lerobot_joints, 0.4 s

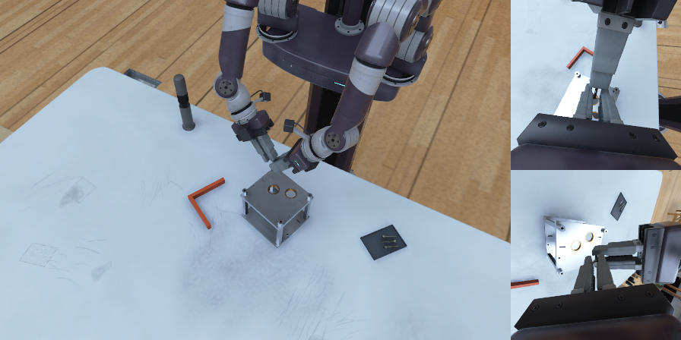R joints -7 7 63 80 71 40 -60, 431 -8 1009, 12 62 -77, -14 78 61, 11. L joints -5 17 52 88 79 39 20, 435 19 989, 14 -63 -76, -98 0 -17, 16. Torso joints 797. Base. Camera 1017 290 1863, -50 -29 -81, -50 87 0
{"right_j1.pos": -6.8, "right_j2.pos": 6.7, "right_j3.pos": 63.2, "right_j4.pos": 80.4, "right_j5.pos": 70.5, "right_j6.pos": 39.5, "right_j7.pos": -59.5, "right_grip.pos": 11, "left_j1.pos": -4.8, "left_j2.pos": 16.8, "left_j3.pos": 52.4, "left_j4.pos": 88.0, "left_j5.pos": 79.1, "left_j6.pos": 39.2, "left_j7.pos": 19.9, "left_grip.pos": 17, "t1.pos": 797.1, "forward.pos": 0.0, "left.pos": 0.0, "turn_left.pos": 0.0}

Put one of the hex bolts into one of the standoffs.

{"right_j1.pos": -8.8, "right_j2.pos": 16.2, "right_j3.pos": 51.1, "right_j4.pos": 74.9, "right_j5.pos": 43.6, "right_j6.pos": 43.1, "right_j7.pos": -53.7, "right_grip.pos": 0, "left_j1.pos": -2.6, "left_j2.pos": 16.3, "left_j3.pos": 51.2, "left_j4.pos": 89.3, "left_j5.pos": 75.1, "left_j6.pos": 40.1, "left_j7.pos": 20.3, "left_grip.pos": 17, "t1.pos": 797.1, "forward.pos": 0.0, "left.pos": 0.0, "turn_left.pos": 0.0}
